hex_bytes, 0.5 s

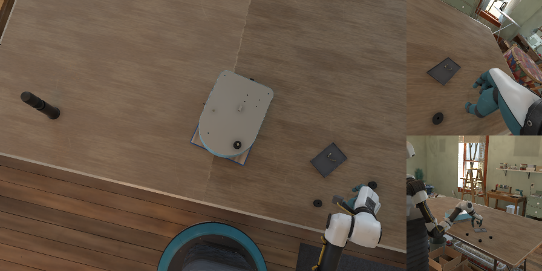R 486 1159 21, -7 100 6, 69 1 73, 26, tips 15 18 124, 15 75 125, 7 44 74, -10 40 66, -21 39 59. Base. Camera 1259, 0 98 19, 100 0 0

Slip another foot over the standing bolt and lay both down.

8B861296C802C237FDBBB800800800800800800800800800800800800800800800800800800
